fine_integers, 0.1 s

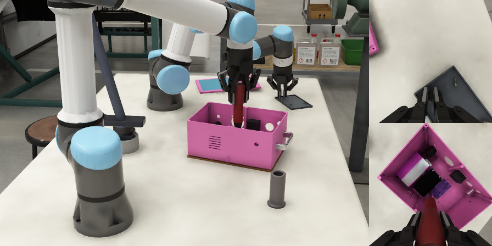R 375 -33 208, 0 0 -100, 87 50 0, 37. L 534 539 30, 5 31 -95, 99 -17 0, 10. Camera 427 -1422 690, -14 91 -38, 99 15 -2
37521,-3292,20821,-15723,-27166,-16,3681,53403,53862,3035,-22307,-18813,-3573,968

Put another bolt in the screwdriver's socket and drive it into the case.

37516,-3289,20920,-15721,-27162,-17,2731,53396,53869,2956,-22308,-18812,-3571,474
